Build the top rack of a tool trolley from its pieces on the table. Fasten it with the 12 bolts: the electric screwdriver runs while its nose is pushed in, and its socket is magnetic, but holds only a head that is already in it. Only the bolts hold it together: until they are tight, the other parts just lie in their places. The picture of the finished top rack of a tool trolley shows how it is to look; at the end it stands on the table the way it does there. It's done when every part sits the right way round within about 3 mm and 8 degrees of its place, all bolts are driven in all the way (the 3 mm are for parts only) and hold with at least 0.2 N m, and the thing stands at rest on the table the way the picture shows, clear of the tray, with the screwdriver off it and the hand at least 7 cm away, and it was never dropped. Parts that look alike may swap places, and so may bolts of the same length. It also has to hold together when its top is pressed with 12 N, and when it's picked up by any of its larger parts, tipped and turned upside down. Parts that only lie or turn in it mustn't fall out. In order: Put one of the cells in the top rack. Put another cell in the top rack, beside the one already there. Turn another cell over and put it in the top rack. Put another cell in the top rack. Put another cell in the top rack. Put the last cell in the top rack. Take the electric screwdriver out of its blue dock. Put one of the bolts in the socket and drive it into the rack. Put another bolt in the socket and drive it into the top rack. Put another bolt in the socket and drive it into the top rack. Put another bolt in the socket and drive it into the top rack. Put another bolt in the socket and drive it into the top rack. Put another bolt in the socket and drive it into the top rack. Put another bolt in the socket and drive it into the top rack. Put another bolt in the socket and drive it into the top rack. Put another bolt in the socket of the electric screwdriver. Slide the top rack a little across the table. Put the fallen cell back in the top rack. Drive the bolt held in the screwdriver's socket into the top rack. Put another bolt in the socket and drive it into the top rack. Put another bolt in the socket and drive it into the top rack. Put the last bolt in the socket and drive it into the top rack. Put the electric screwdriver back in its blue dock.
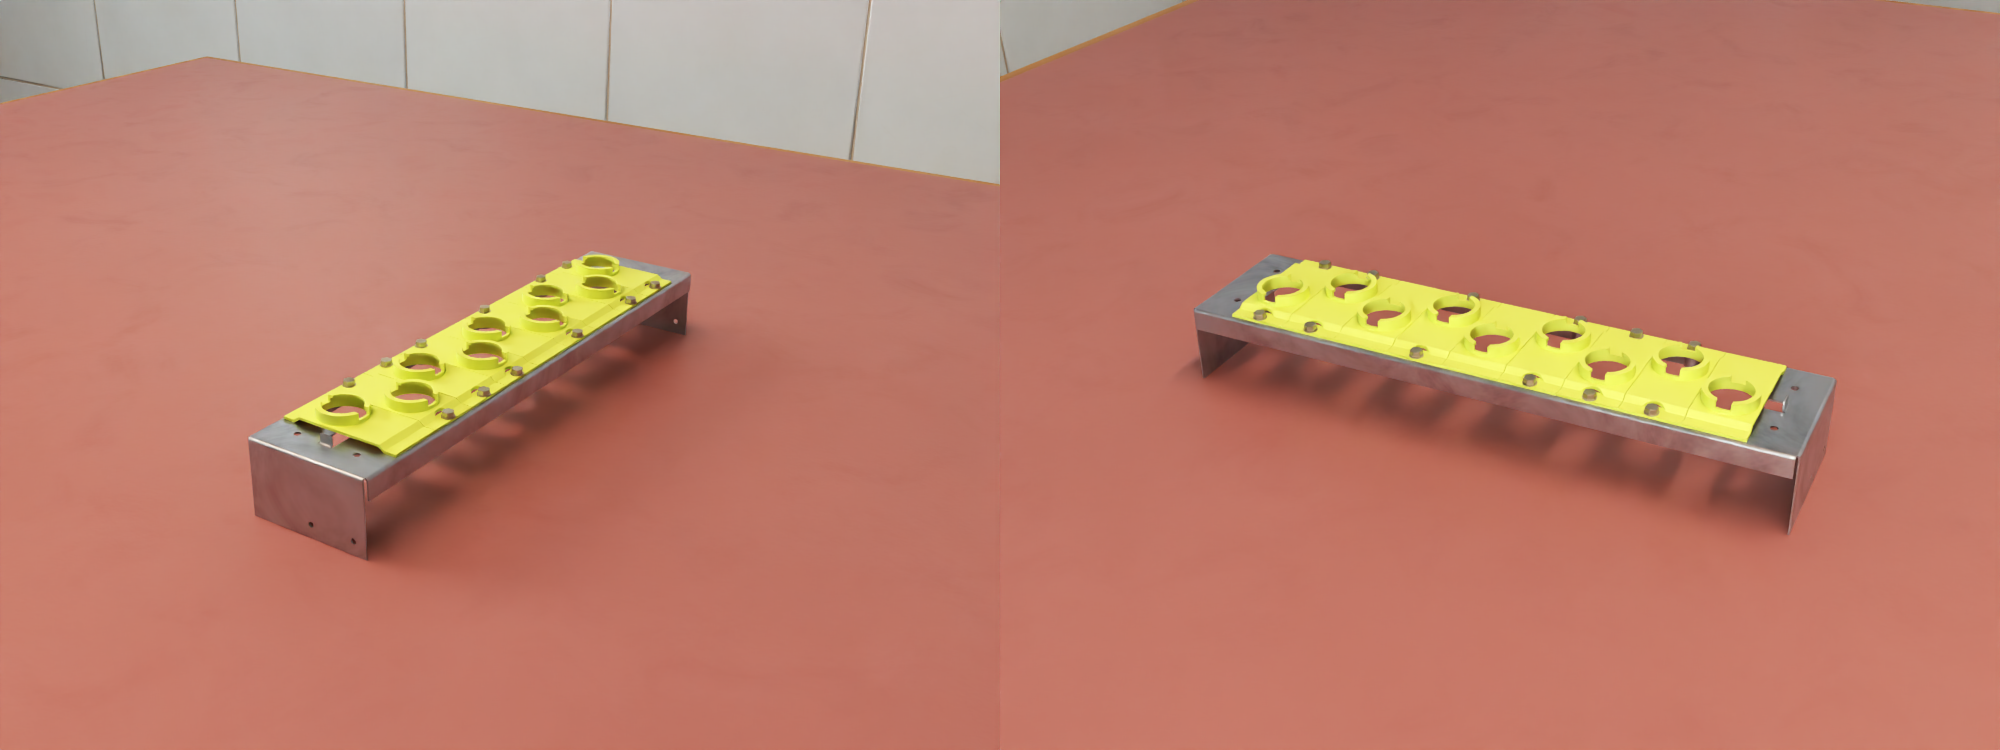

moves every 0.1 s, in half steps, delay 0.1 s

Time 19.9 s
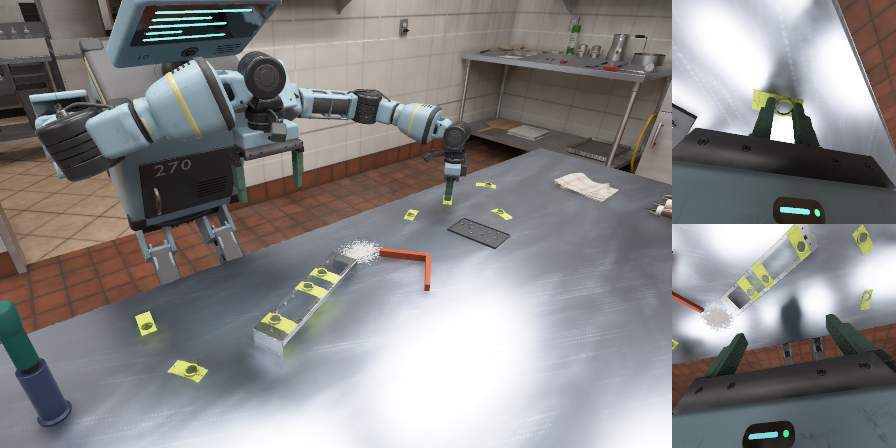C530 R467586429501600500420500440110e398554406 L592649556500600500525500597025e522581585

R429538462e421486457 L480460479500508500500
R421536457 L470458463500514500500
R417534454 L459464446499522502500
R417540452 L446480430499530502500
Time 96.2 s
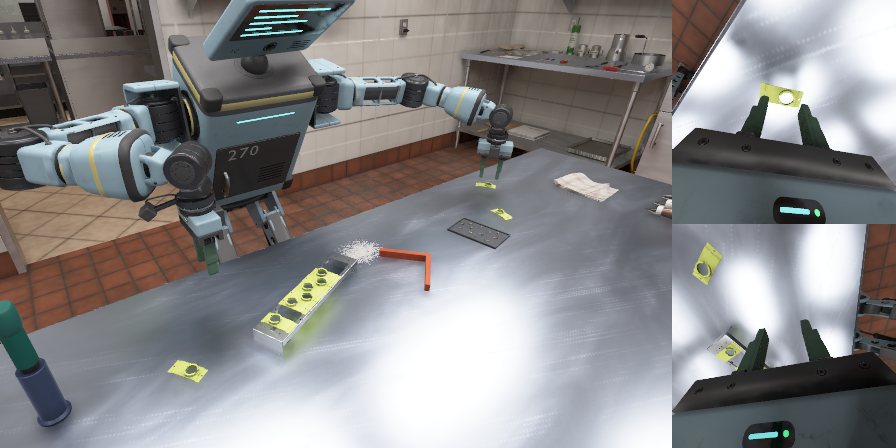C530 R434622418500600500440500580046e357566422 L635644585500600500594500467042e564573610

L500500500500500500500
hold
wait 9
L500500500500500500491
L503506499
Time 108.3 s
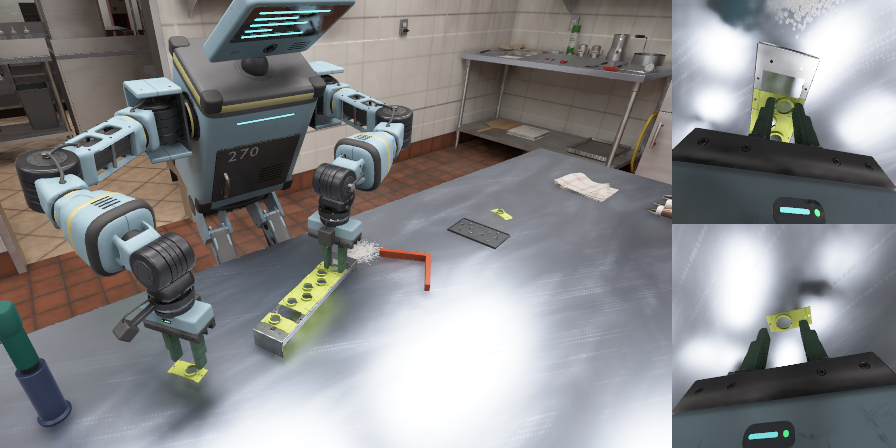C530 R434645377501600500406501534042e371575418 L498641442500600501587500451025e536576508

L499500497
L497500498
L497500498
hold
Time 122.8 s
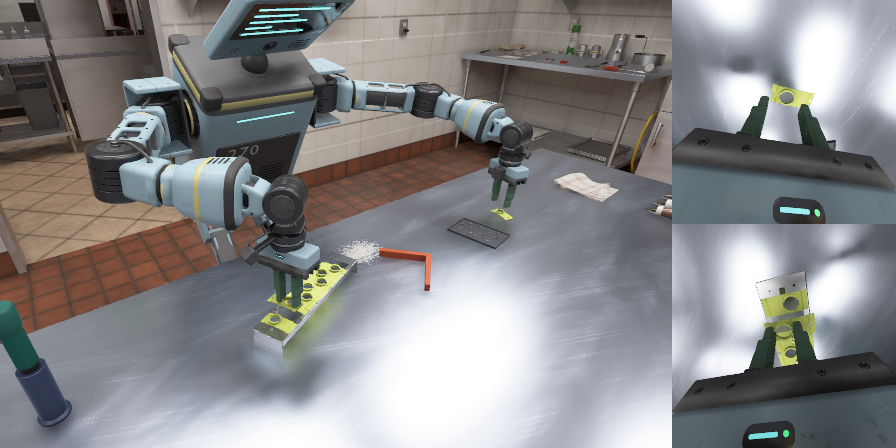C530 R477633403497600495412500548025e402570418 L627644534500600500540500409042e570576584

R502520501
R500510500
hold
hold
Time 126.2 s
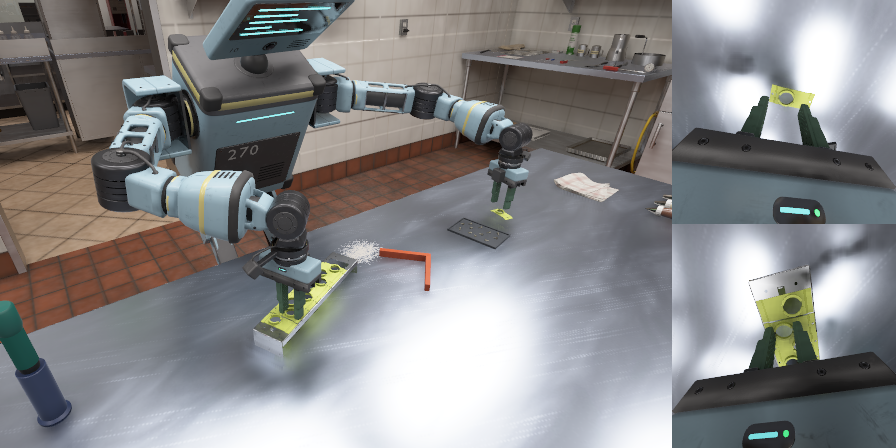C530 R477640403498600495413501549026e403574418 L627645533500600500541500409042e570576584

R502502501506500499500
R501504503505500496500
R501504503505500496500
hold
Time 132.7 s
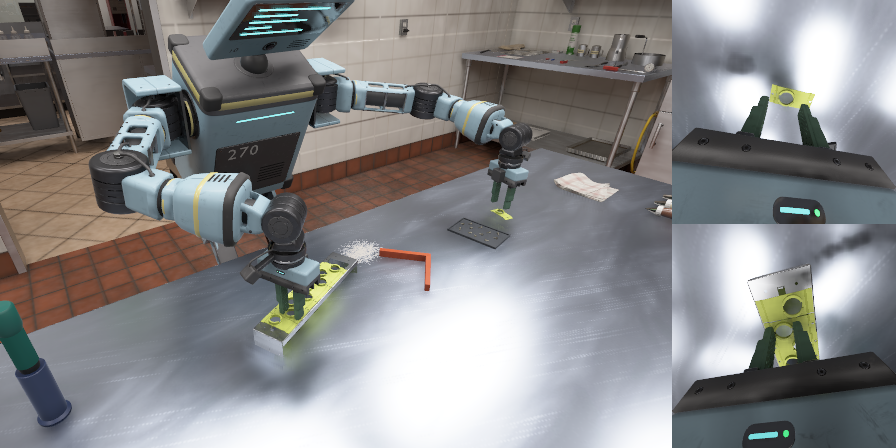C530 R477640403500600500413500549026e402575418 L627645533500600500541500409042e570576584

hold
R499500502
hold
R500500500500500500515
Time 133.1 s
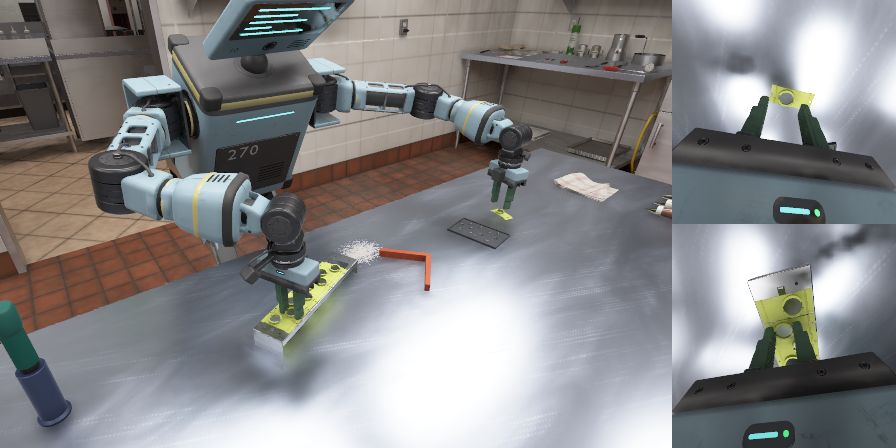C530 R477640403501600500413501549025e402575418 L627645533500600500541500409042e570576584

R502500501500500500503
R500500500 L500502500500500500491
L501508498
R499498497500500500505 L504514498
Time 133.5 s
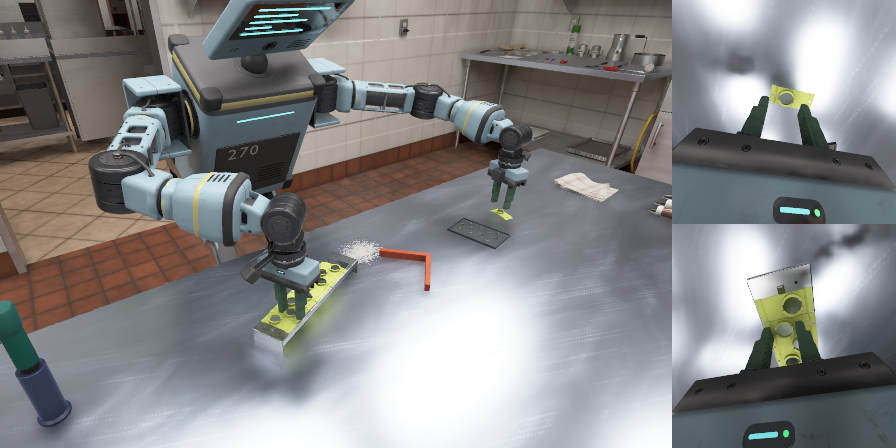C530 R478640404501600500413501549028e402575418 L627645533500600500541500409035e570576584

R501492498 L504518498
R500486500 L504522498
R497476501 L503520499
R494468501 L500516500
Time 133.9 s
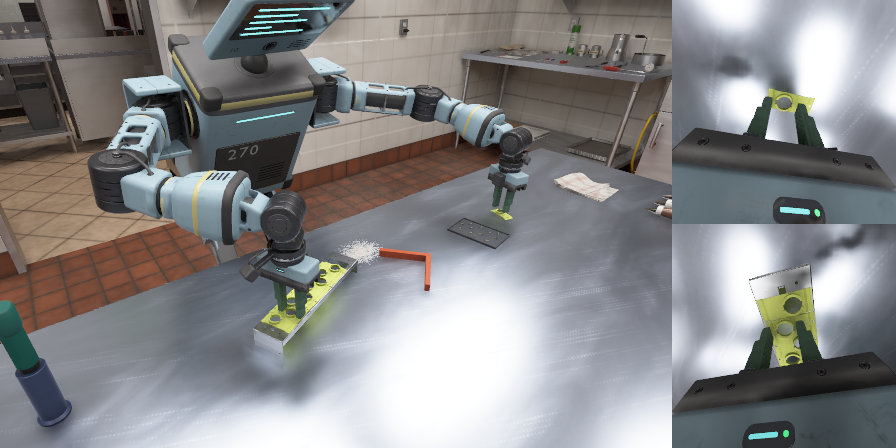C530 R478639403501600500413501549033e402574418 L628649533500600500541500409033e570578581

R485464504 L500510500
R469462511 L500506500500502500487
R446464517
R427472523 L499502502500500500500
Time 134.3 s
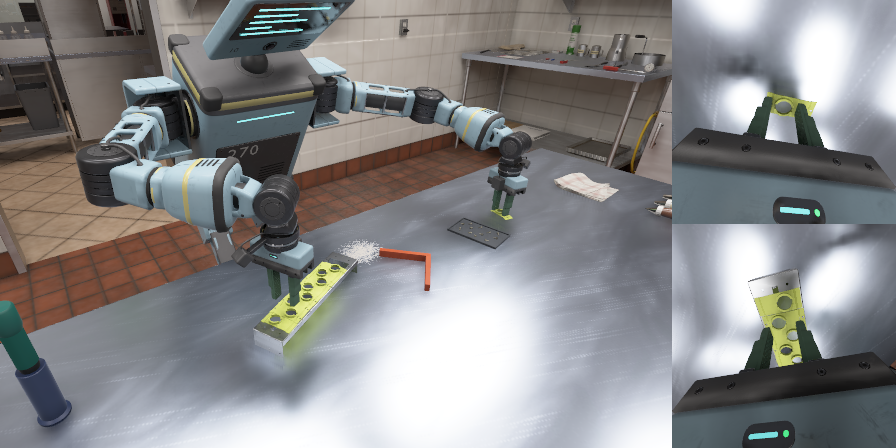C530 R474631404501600500413501549033e397571417 L628651533500600500540500408028e570579581

R415478527
R412482530
R412484530
R412484530e415488513
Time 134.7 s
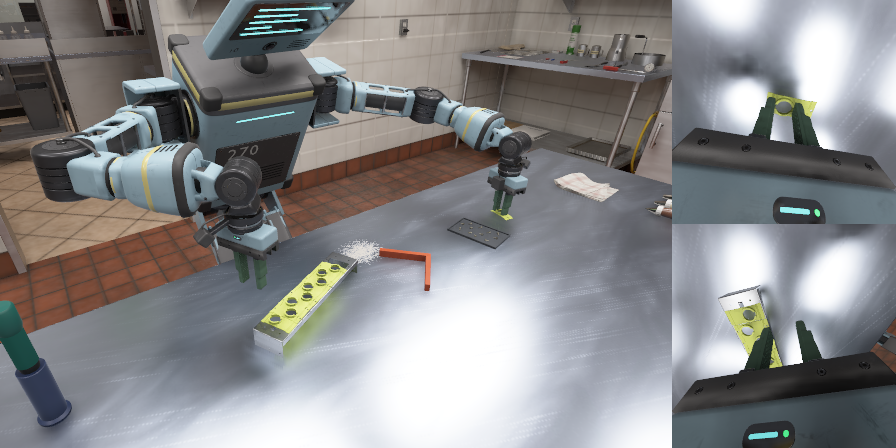C530 R456626410501600499413501549033e379569417 L628651533500600500540500408025e570579581

R418486529 Le500500500
R425488527e429496520
R447490518 Le499494494
R466498511e472506510
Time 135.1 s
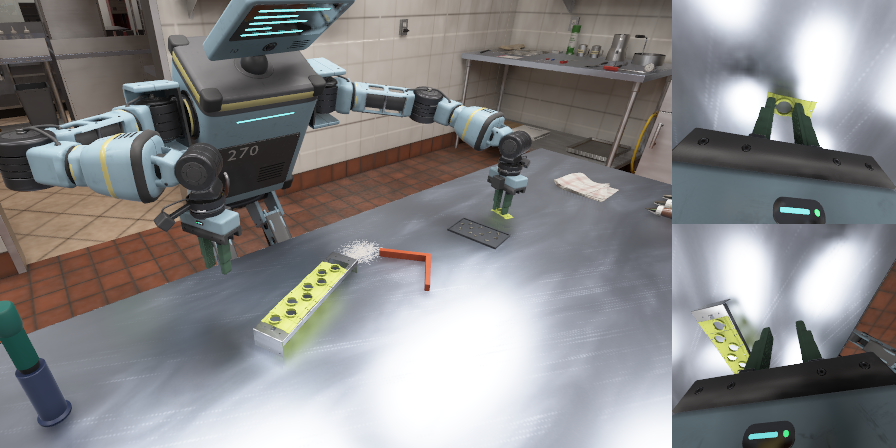C530 R438622416502600499413502549033e361566421 L628651533500600500540500408025e570579581

R488496504 Le499496497
Re497506501
R503498499 Le500496500
hold
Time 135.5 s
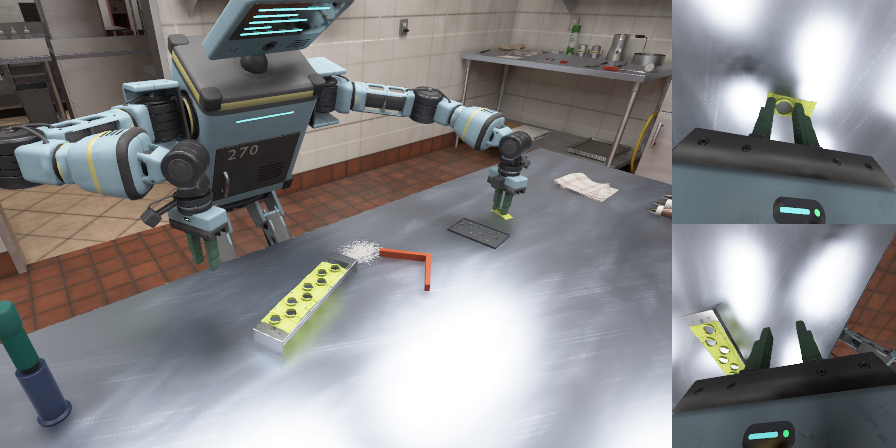C530 R434622418501600499413501549033e356566423 L628651533500600500540500408025e570579581

hold
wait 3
L500504500
L500506500
hold
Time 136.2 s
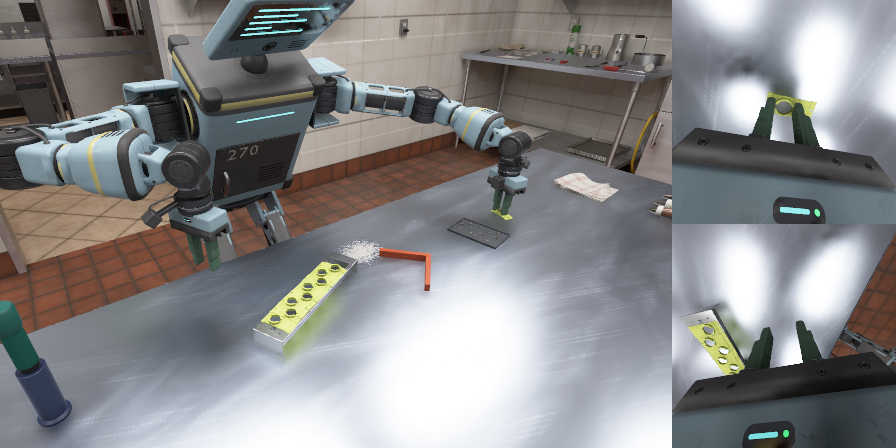C530 R434622418501600500413501549033e356566423 L628651533500600500540500408025e570579581

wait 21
L500504500
L500498500
L500488500
L495468497
L487452491500498500500
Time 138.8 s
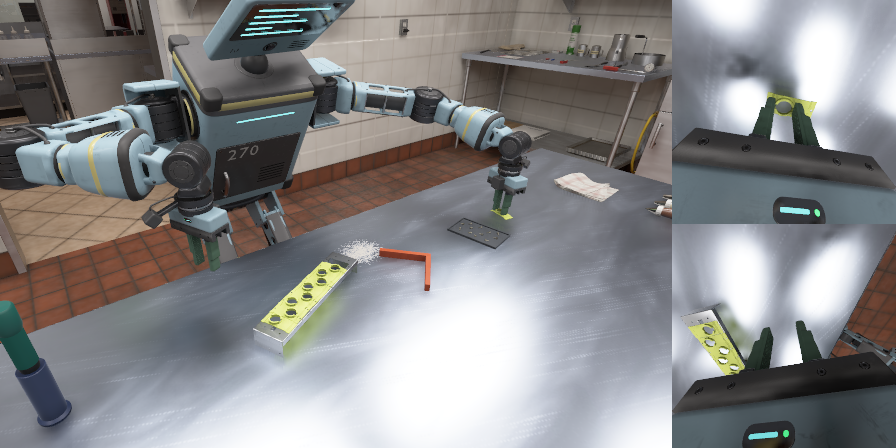C530 R434622418501600500413501549033e356566423 L628650533500600500540500408025e570578582

L472454481500496500500
L455462470500492500500
L434474458500490500500
L421484449499488502500e499488509
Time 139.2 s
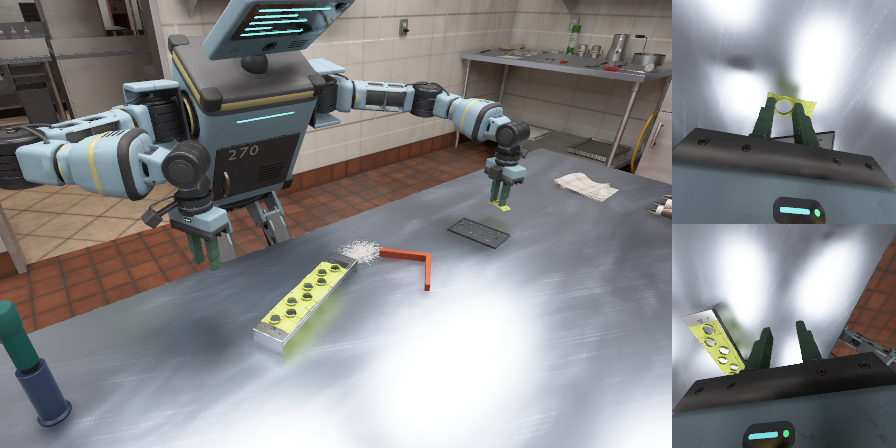C530 R434622418501600500413501549033e356566423 L622641529501600500543500410025e570575585

Re501506498 L417492447501488503500
L419496448502490501500e502496494
L417496447500490500500
L416484442497488501500
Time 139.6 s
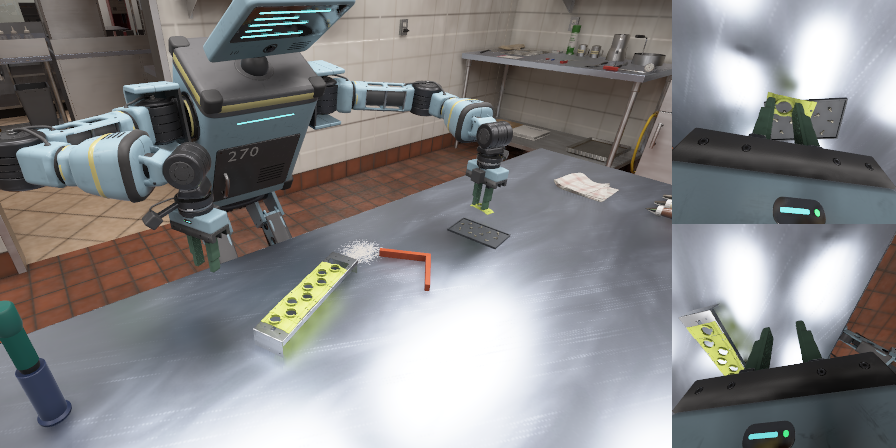C530 R434622418500600500413500549033e356566422 L604639518500600501551501414025e570574586

L411494443501486503500
L412492441501486503500
L411492443500488500500e502496461
L412492444500488500500
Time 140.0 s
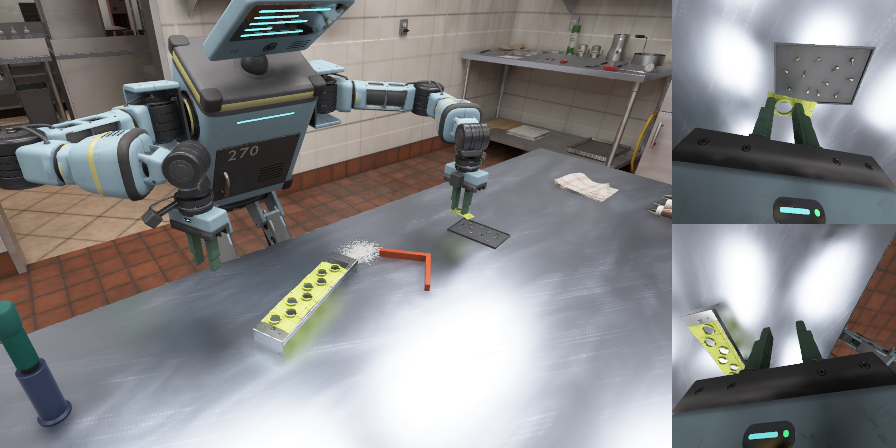C530 R434622418501600500413501549033e356566422 L585636505500600500559500419025e571574581

L413492442500488500500
L413492442499488502500
L412492444499488502500e495496439
Re500508500 L412494444500488500500
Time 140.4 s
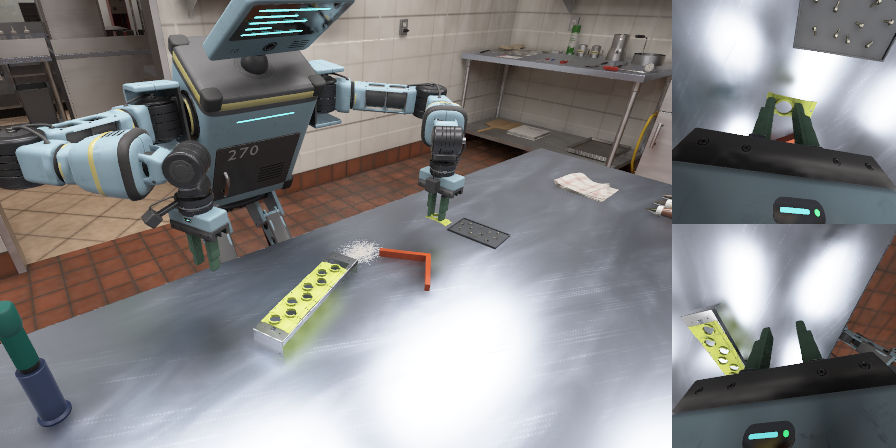C530 R434622418501600500413501549033e356566422 L565635493501600500566500425025e571574570

L412492444500486500500
L412492444502486501500
L415490443499488502500
L415492443499488502500e475496426
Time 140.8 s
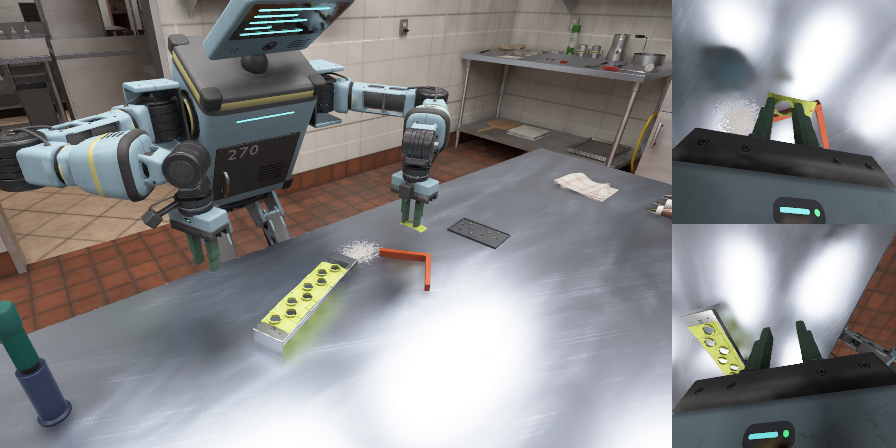C530 R434622418501600500413501549033e356567422 L546633481501600501574500432025e568573554

L414492445500488500500
L414492445500488500500
L418494446500488500500
L420494447500488500500
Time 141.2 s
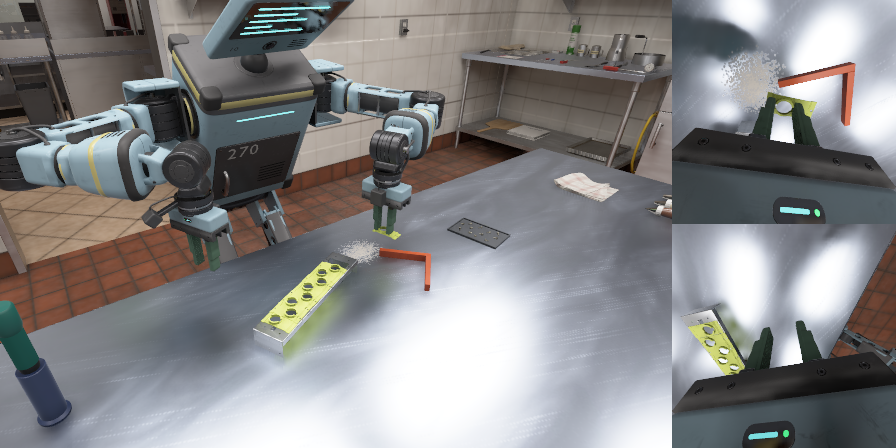C530 R434622418501600500413501549033e356566422 L527631468500600501580500440025e561573537

L417494447500488500500e453494430
L417494447497488501500
L426500453497490501500
L438510459500492500500
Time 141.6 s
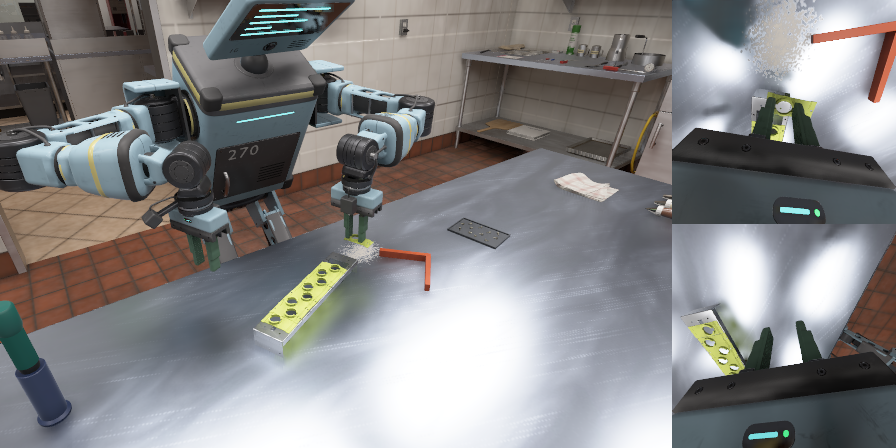C530 R434622418501600500413501549033e356567422 L508630457500600501585500447025e550573521

L460524471500494500500
R500500500 L478532483
L490530493
L497520498
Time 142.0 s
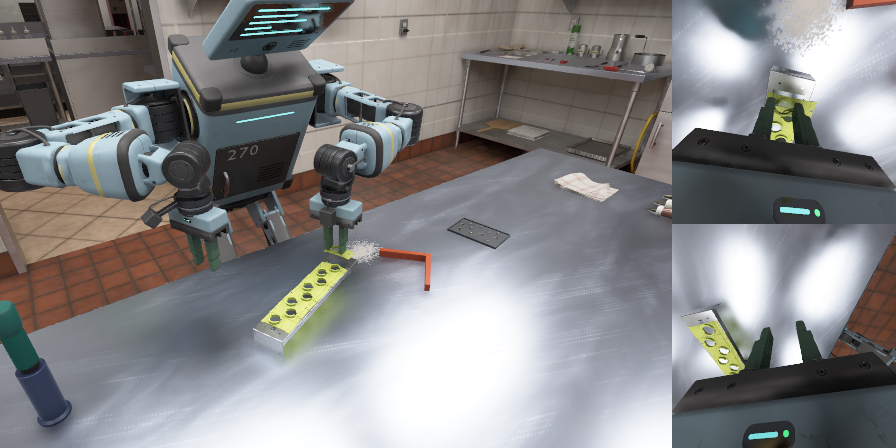C530 R434622418501600500413501549033e356567422 L499634450500600501587500451025e542576513

L500512500500498500500
hold
hold
hold
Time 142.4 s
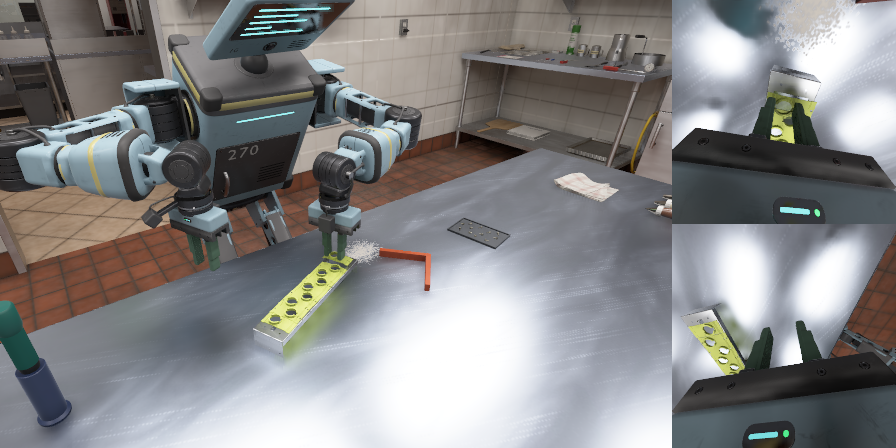C530 R434622418501600500413501549033e356567422 L498637450500600500588500452025e542578513

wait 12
L500500500500500500509
L502506501
L501512503500502500500e502498501
L501512503
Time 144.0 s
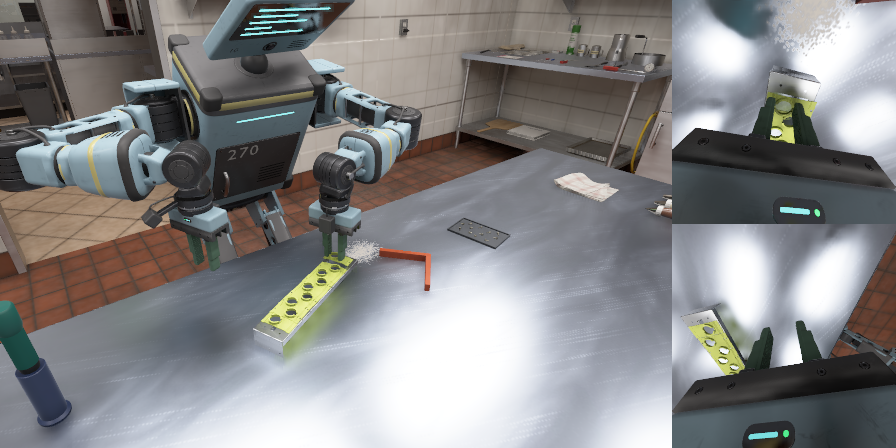C530 R434622418501600500413501549033e356567422 L498638450500600501588500452025e542578513

L500508500
L500508500
L500508500
L500506500
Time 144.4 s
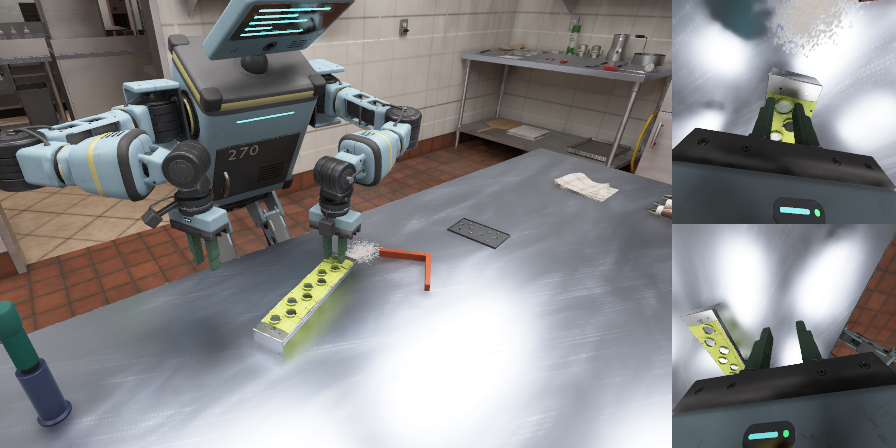C530 R434622418501600500413501549033e356567422 L498640450500600500587500451025e542578513

hold
L498502499
hold
L498502496
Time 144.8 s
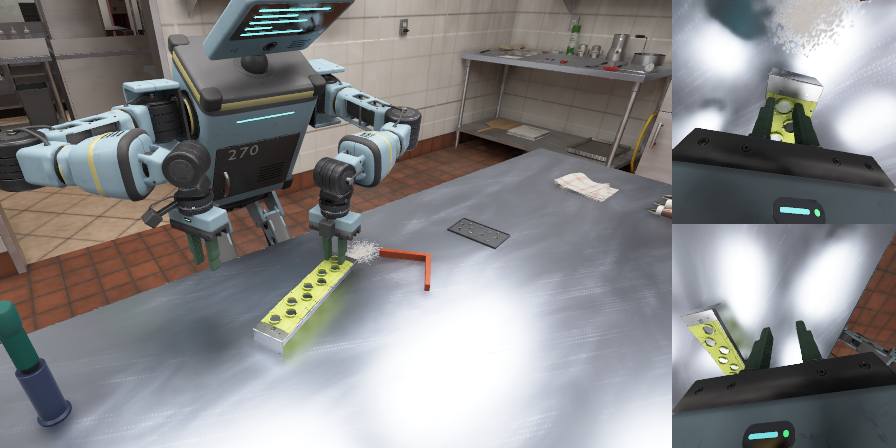C530 R434622418501600500413501549033e356567422 L498641450500600500587500451026e542578513

hold
L498502496
hold
hold
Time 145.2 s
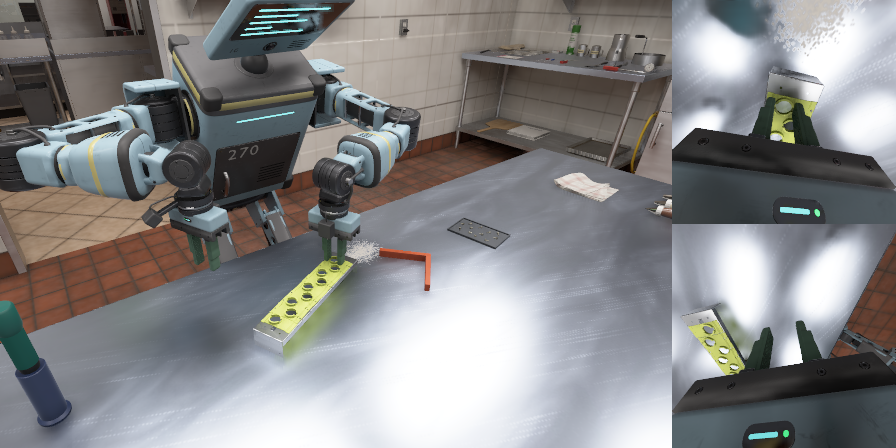C530 R434622418501600500413501549033e356567422 L498641450500600501587500451026e541578513

hold
L499502497
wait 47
R502500501503502499500
R503500507504502498500
R507502514508504496500
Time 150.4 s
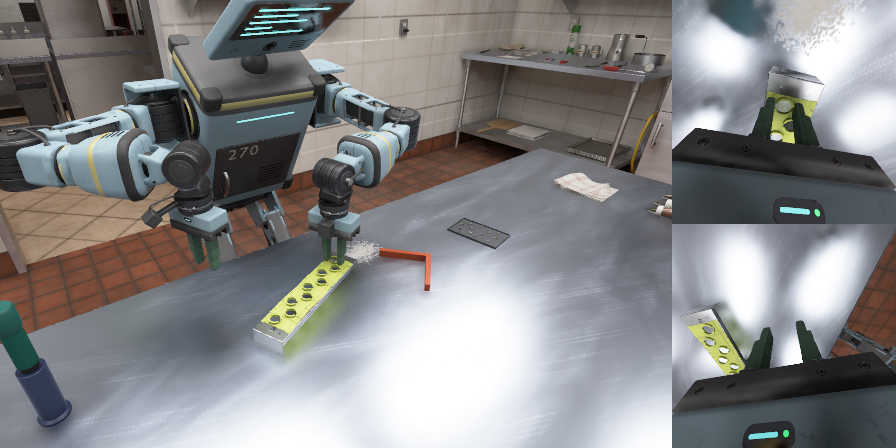C530 R434622419501600501413500549033e356567422 L498641449500600501587500451026e541578513

R511502519513508492500
R515500524517512489500
R518496531519514486500e489496505
R522492536523518484500
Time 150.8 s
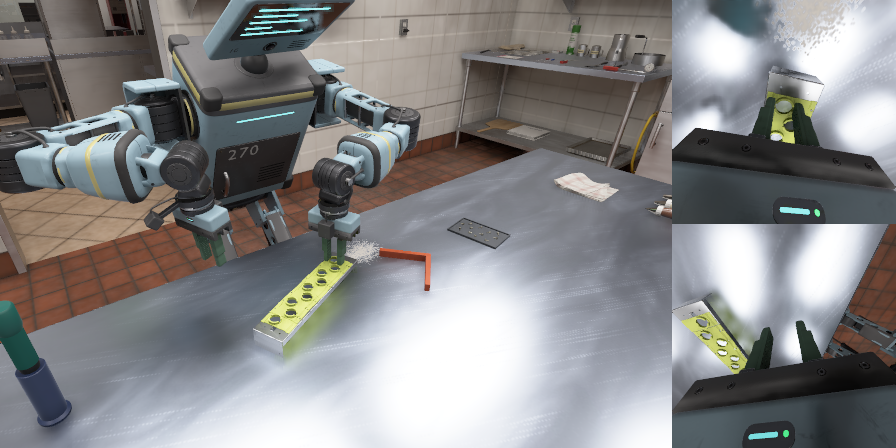C530 R437622424508599511417501555033e356568423 L498641449500600501587500451026e541578513

R525490541528520483500
R529486546534524482500e487502506
R532476545537528481500
R535466545539532481500
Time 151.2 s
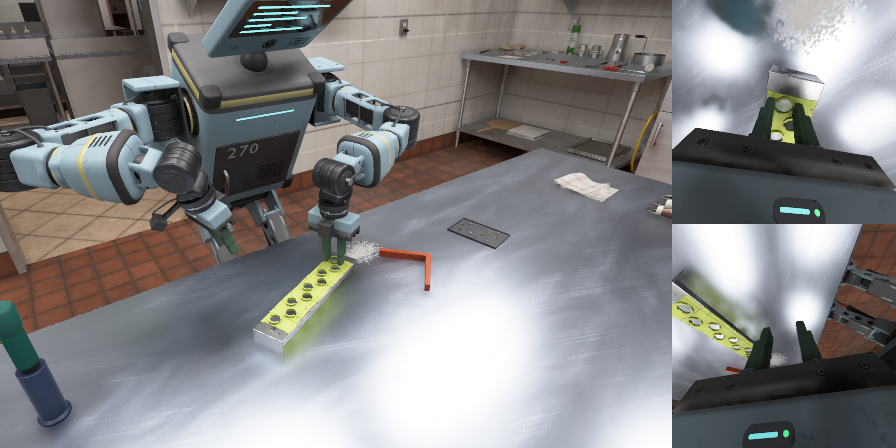C530 R443619433525592530427497569033e353567424 L498641449500600500587500451026e541578513

R538460544545536479500e480502508
R541452539549538480500
R544440532552542479500
R544430520555546482500e478500512
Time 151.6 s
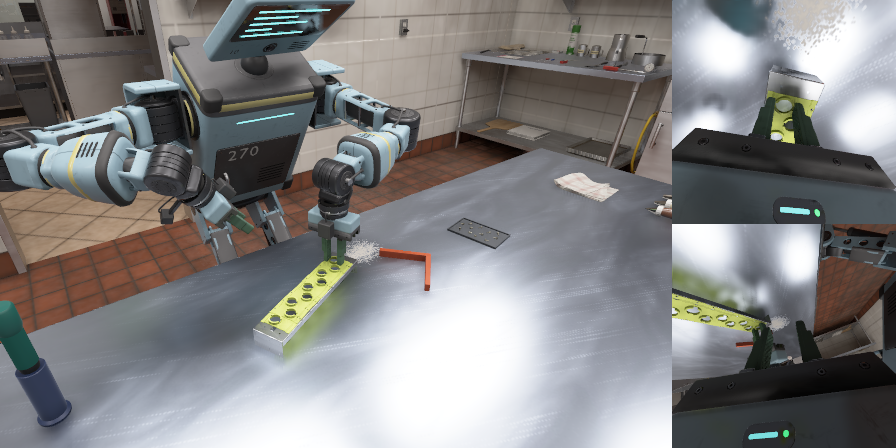C530 R452609442548573548447480583033e349568426 L498641449500600500587500451026e541579513

R542428509560548485500
R542422494565550486500
R537422477568552485500e476502515
R531422461571554487500
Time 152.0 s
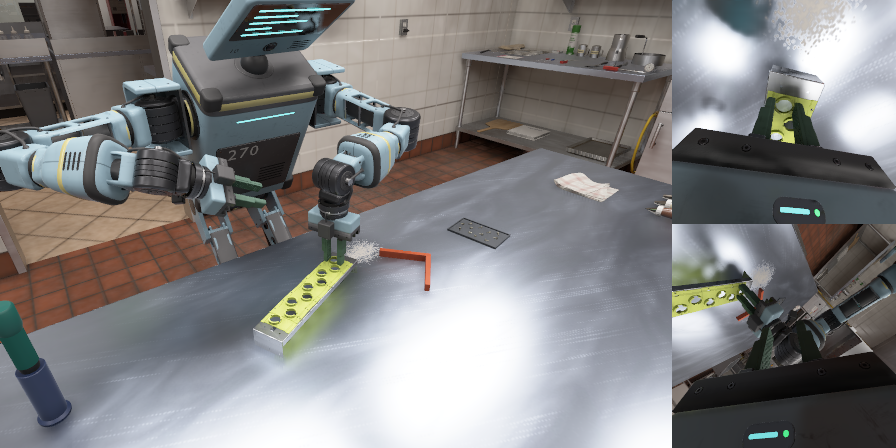C530 R461592443575541552475445580033e345569428 L498641449500600500587500451026e541579513

R525426445574556489500
R517434427578558492500
R507442411578558492500
R493454395579558493500
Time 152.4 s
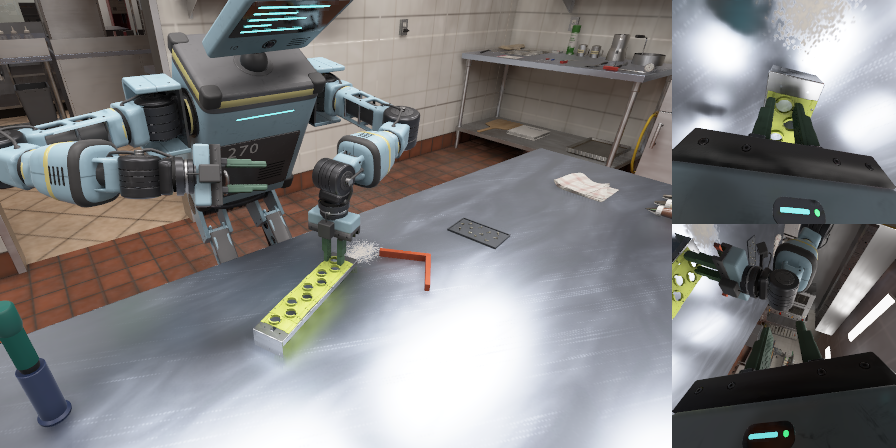C530 R465577429595511529497410543033e339570432 L498641449500600500587500451026e541578513

R480468386581560494500
R466484381582562492500
R451500378582562492500
R436518380581560494500
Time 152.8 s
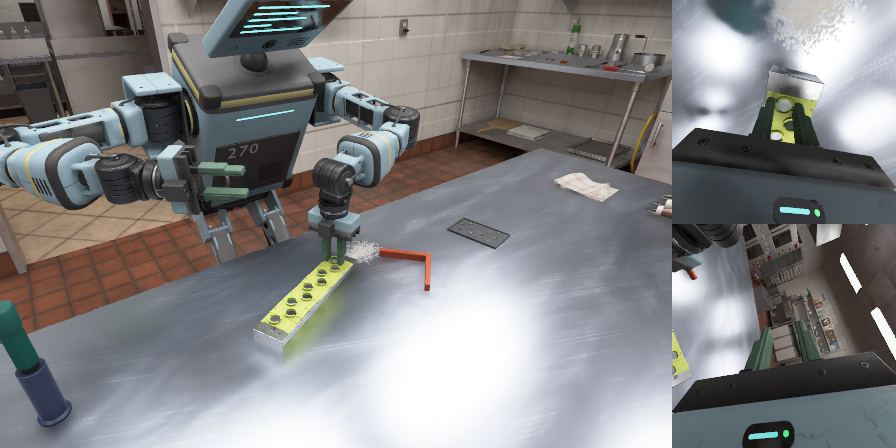C530 R460571404599500486497402481033e333570436 L498641449500600500587500451026e541578513

R420530389579560493500
R410544401579560493500
R403554418577560493500
R399562435574558494500e474506528
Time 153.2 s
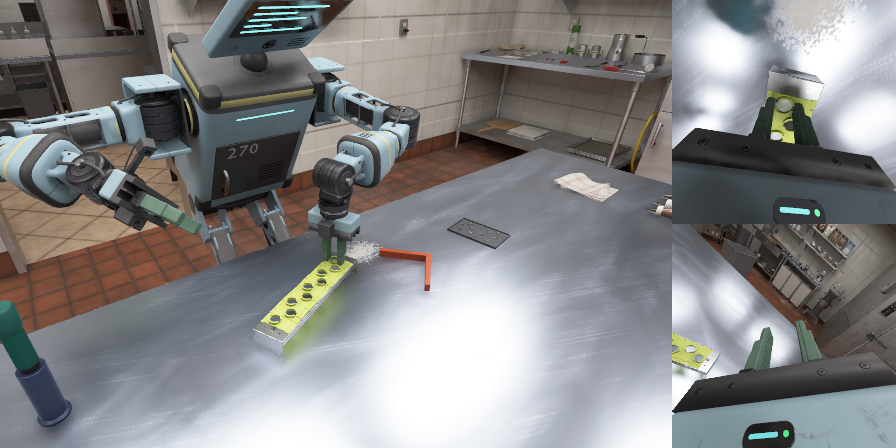C530 R441579381584516447472430434033e327568442 L498641449500600500587500451026e541578513

R397566456569556493500
R400566474567552494500
R406564490561548495500
R414562503557544494500
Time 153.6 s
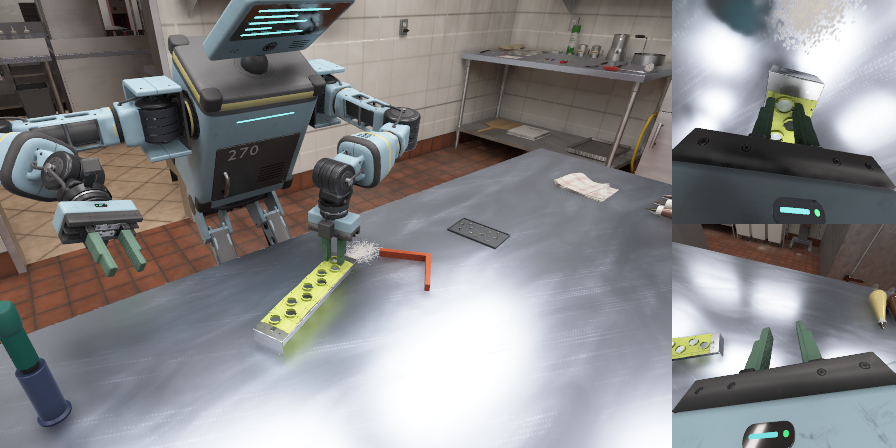C530 R419593372560545433439471426033e321569449 L498641449500600500587500451025e541578513

R422556515554540495500e483504522
R430550523550536497500
R440544529544532498500
R448538530539528499500
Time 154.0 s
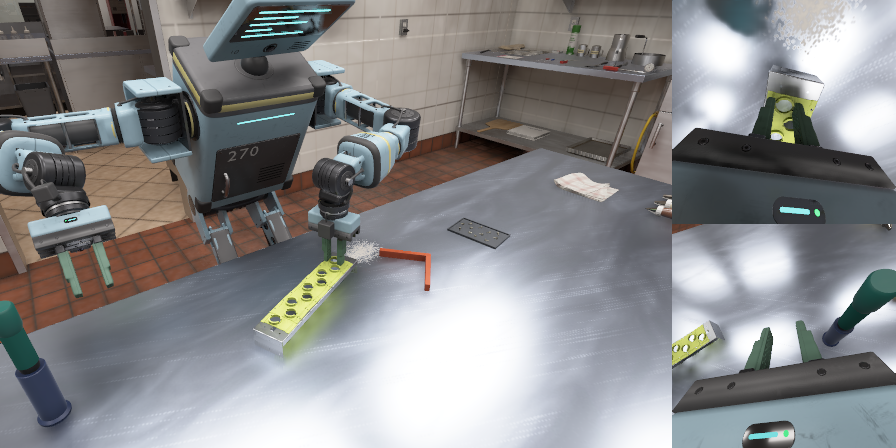C530 R402605376543568441418501442033e317569454 L498641449500600500587500451025e541579513

R456532530534524499500
R464524529530520498500e491506513
R472520527524516499500
R478514522519512501500
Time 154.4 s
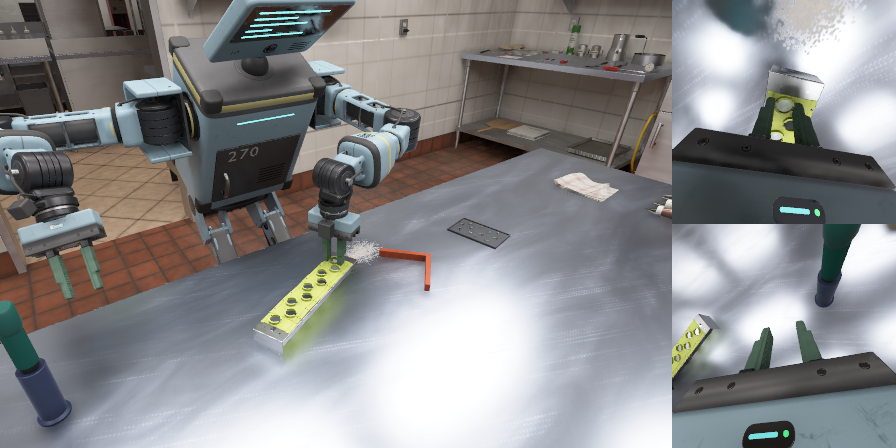C530 R393611383534581453410515459033e315569458 L498641449500600500587500451025e541579513

R486510514512508501500
R493506507507504500500
hold
R500500500
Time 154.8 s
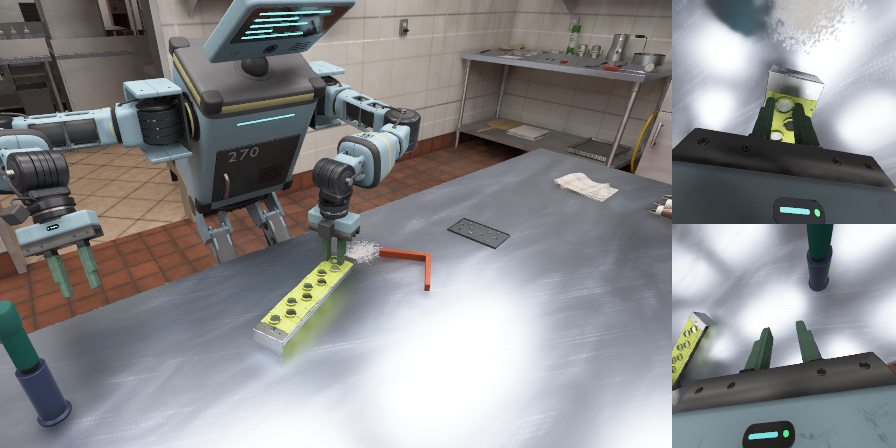C530 R390613386532585458408518465033e314569459 L498641449500600500587500451025e541579513

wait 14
L500502500500500500504
hold
L500500500
hold
L500500500500500500515
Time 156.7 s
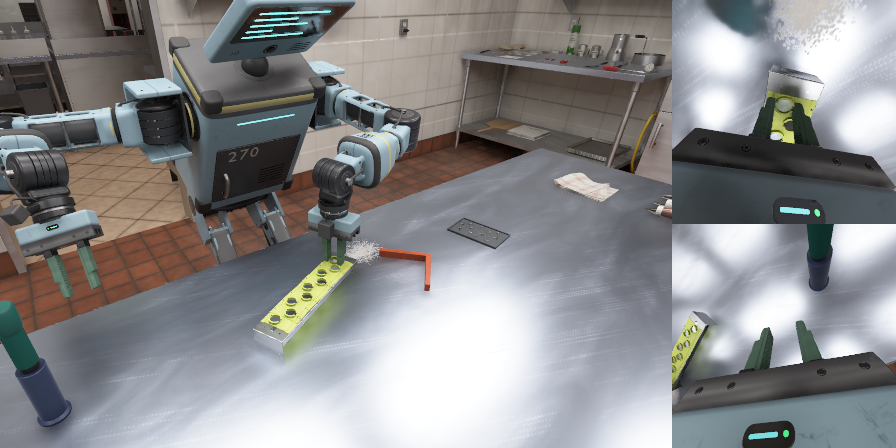C530 R391613386532585458408518465033e314569459 L498641449500600500587500451025e541579513

L500500500500500500503
hold
R495500497497498501500
R487498491493496500519 L500498500
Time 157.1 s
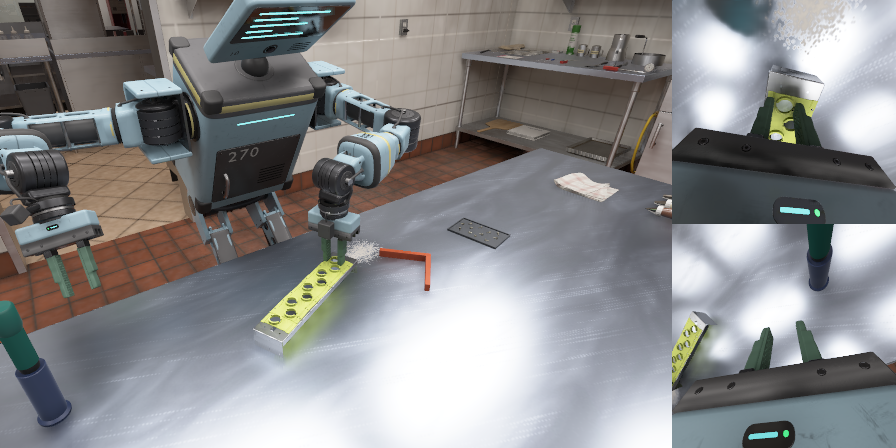C530 R390613386532585458408518465033e314569459 L498641449500600500587500451028e541579513

R470494480487490501500 L500494500
R456492468480482501500 L500490500500500500505
R448492458474476502500 L499480502
R446492452470474502500 L501470503
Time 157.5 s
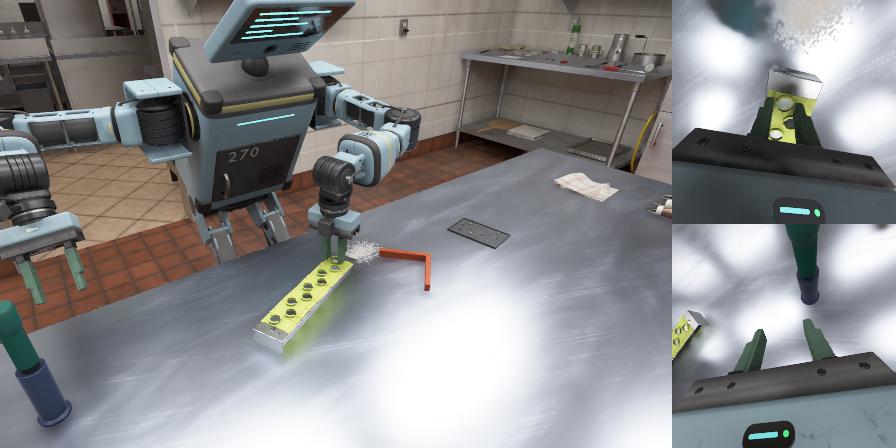C530 R383612381536579451412512454052e312569464 L498639449500600500587500451033e541579513

R457496450474478502500 L511462509
R476506453481486504500 L522460522
R499514458487492501500e509510479 L536466536
R513518466 L550476550
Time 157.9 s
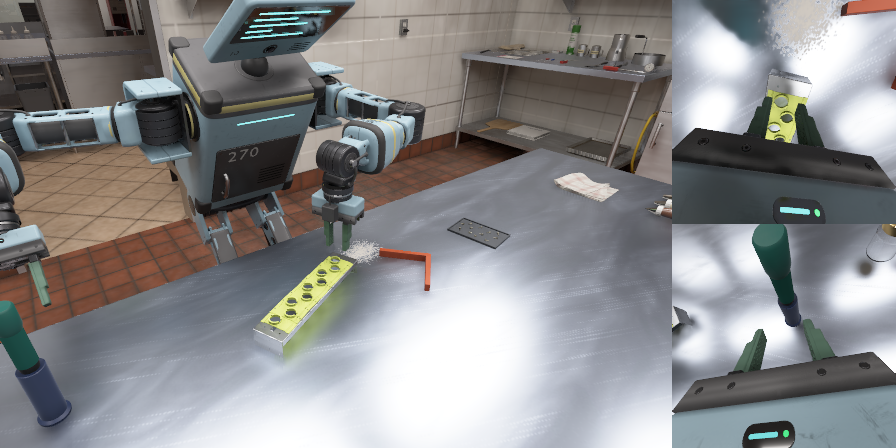C530 R376612370542571444420501441052e311569466 L501631453500600500587500451033e545575515

R517516475 L560484562
R512512486499500502500 L566488570e558490575
R506506494 L568490574
R502502497 L570492575
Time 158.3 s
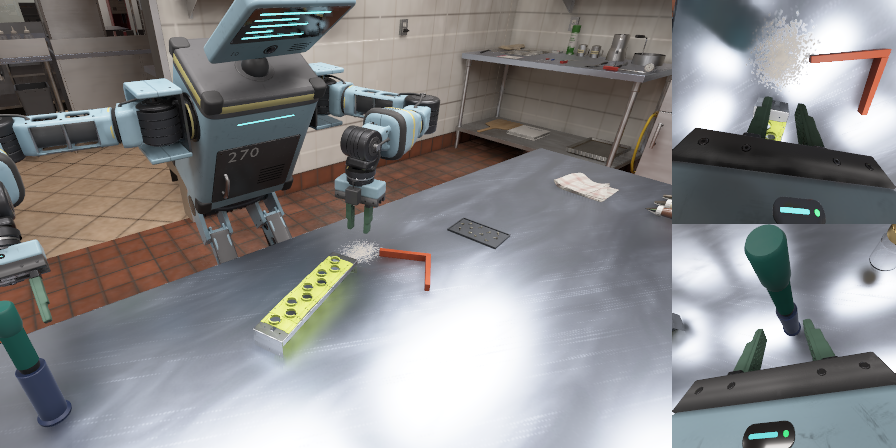C530 R378616365543570443420500440052e313570461 L515627467500600500587500451033e556573529

L568492574
L566492570e536490587
L564492569
L565490572
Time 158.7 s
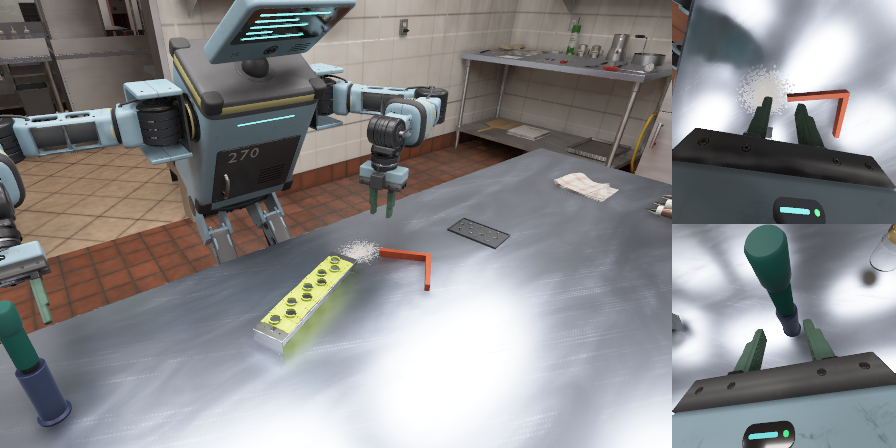C530 R379616365543570443420500440052e313571461 L530625483500600500587500451033e566572548

L568490574
L570490575
L564490569e506492588
L556490557
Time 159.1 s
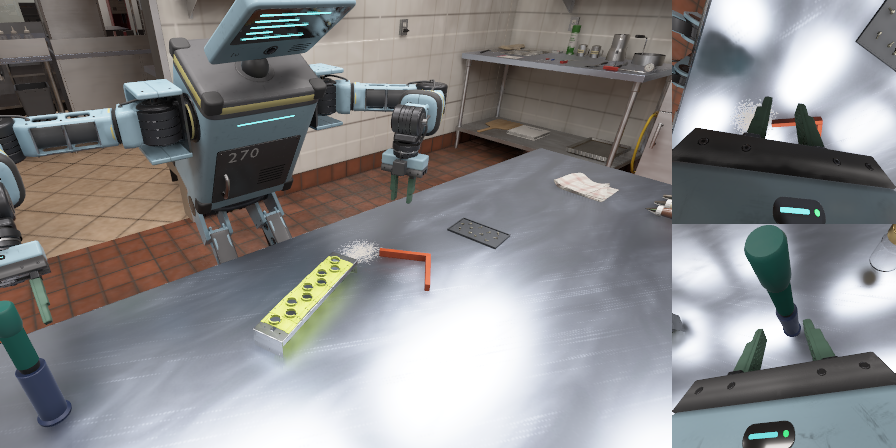C530 R379615365543570443420500440052e313571461 L545623499500600500587500451033e571571569

L544494542
L530498530
L516498516
hold
